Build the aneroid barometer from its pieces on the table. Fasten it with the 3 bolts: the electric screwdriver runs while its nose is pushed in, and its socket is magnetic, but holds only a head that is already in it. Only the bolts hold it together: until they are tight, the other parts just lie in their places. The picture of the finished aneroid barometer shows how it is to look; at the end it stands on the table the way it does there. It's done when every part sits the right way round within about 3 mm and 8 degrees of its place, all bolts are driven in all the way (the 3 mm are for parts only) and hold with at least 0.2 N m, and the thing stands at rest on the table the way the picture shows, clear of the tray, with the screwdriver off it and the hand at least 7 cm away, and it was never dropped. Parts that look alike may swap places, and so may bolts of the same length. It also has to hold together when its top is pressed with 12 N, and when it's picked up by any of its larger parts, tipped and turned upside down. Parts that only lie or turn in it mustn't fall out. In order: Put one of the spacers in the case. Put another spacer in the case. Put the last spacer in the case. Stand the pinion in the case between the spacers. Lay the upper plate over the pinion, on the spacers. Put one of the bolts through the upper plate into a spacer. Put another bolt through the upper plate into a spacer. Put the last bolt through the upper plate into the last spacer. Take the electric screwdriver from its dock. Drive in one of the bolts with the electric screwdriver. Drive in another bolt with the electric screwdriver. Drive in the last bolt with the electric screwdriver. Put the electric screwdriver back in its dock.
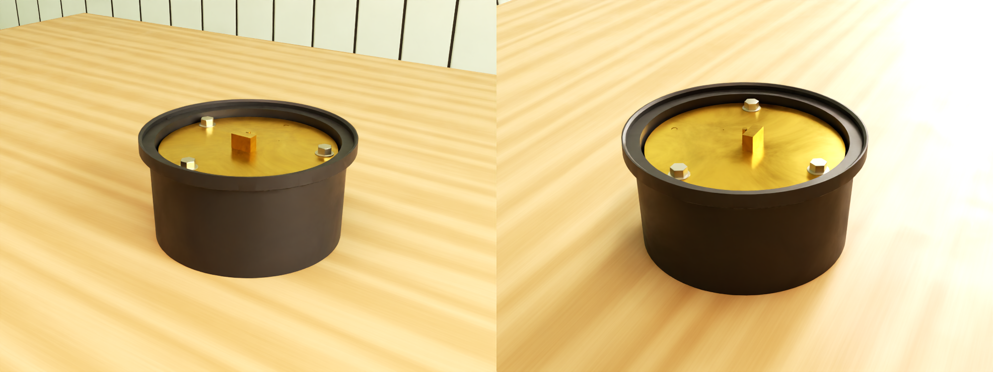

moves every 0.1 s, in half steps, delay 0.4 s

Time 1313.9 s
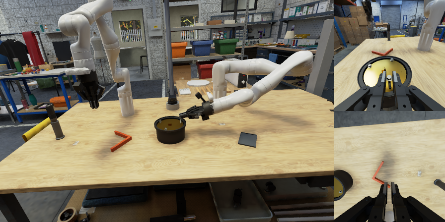C523 R417565427499600500400499504008e420455499 L513596453404526506507502600013e660541462

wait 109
L500502500500500502500
L500504500
L500506500
L500504500
L500504500
L500506500
L500500500
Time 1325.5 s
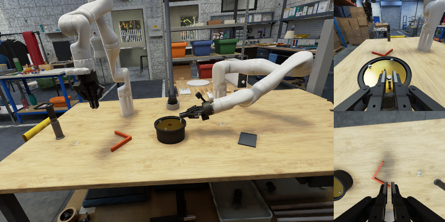C523 R417565427499600500400499504008e420455499 L513596453403525506507502600013e660542463

hold
hold
hold
hold
hold
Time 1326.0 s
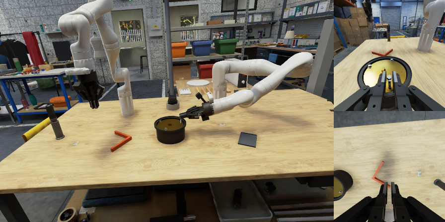C523 R417565427499600500400499504008e420455499 L513597453403525506506502600013e660542463

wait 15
L500498500
L500494500
hold
hold
hold
hold
hold
